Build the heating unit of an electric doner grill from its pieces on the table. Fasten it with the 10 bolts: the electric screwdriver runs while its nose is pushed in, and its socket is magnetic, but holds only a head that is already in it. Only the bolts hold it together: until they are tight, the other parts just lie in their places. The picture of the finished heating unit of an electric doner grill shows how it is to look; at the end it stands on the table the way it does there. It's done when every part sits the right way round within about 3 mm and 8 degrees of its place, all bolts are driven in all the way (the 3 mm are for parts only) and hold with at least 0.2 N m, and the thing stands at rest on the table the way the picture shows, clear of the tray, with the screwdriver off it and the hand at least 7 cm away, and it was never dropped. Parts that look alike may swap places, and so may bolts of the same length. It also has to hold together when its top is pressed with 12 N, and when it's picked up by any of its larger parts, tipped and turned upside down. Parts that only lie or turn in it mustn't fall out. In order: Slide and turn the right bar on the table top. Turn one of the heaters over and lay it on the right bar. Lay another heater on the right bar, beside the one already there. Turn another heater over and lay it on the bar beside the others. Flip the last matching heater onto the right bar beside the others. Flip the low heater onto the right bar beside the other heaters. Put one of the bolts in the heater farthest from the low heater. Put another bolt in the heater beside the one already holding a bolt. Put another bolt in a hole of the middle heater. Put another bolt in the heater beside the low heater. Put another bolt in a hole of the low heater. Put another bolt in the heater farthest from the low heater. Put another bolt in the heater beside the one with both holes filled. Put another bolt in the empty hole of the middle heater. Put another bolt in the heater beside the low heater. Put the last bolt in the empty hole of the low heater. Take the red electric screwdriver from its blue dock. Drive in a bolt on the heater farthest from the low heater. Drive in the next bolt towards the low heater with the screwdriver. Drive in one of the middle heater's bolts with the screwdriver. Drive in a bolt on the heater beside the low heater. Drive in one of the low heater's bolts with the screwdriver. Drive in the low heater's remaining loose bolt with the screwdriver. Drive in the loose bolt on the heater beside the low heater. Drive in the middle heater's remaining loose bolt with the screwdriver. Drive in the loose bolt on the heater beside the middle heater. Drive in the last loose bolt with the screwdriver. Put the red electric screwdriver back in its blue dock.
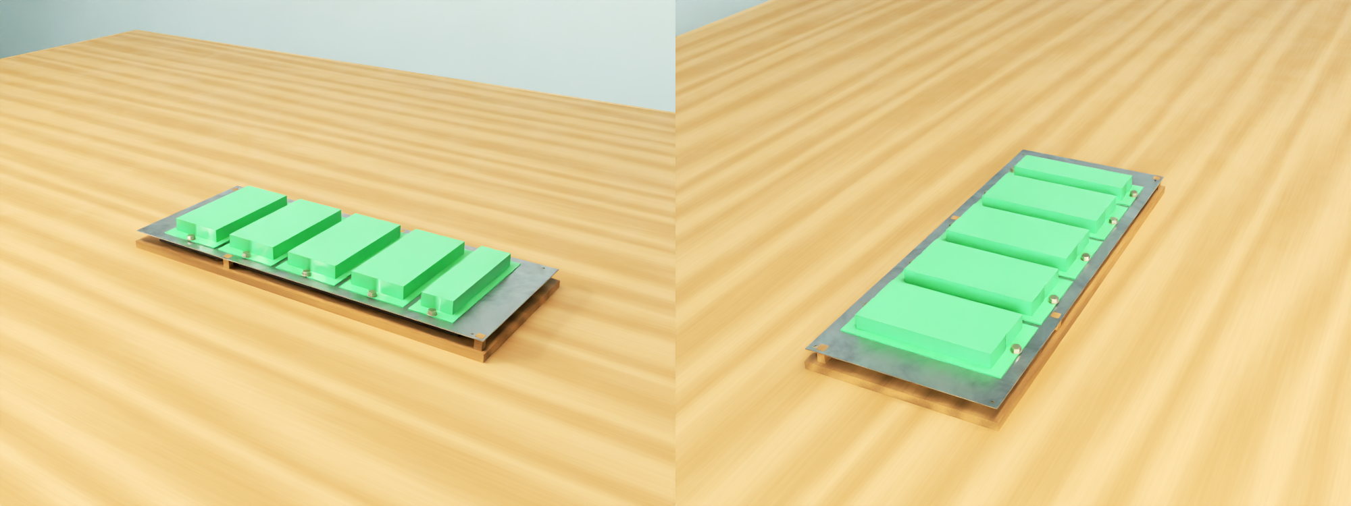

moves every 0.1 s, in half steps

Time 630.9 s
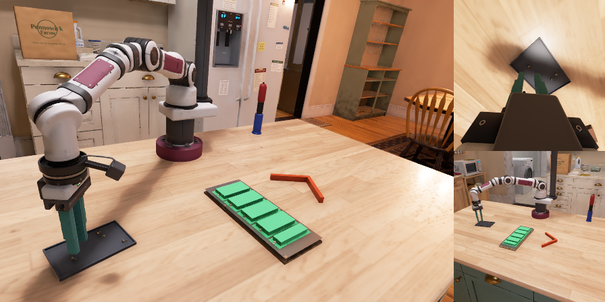C523 R440595351501600501498499600022

R493524496498502500500
hold
R500502498
hold
hold
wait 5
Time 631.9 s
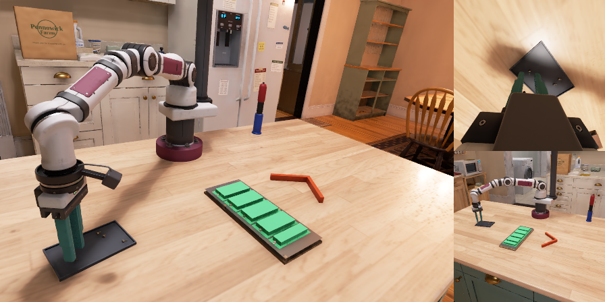C523 R439598351501600500499500600022

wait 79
R500502500500500500488
R502504500500500502500
R504508499
R502510500
R500512500
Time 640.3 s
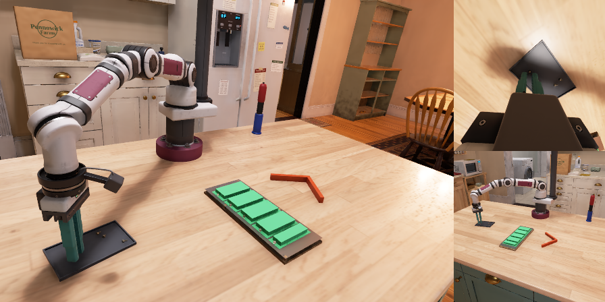C523 R439600351500600500499500600010

R500510500
R500508500498500500500
R500508500
R500508500
R500506500
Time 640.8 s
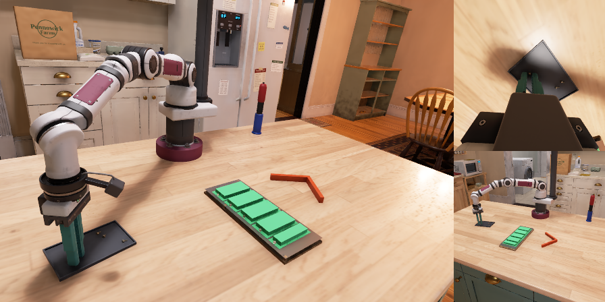C523 R439602351500600500499500600010

R498504500
R498504500
R500504500500500500490
hold
R500502500
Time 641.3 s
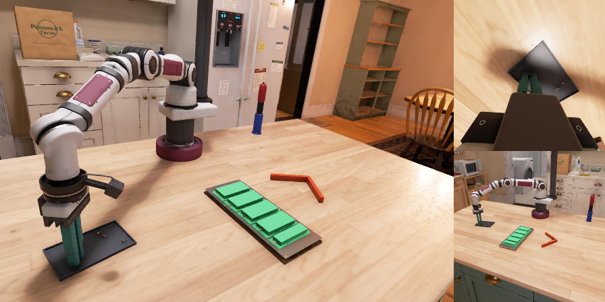C523 R439603351500600499499501600006

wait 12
R500498500
R500494500
R503490503500510500500
R506490509500524500500
R510494514502532500500
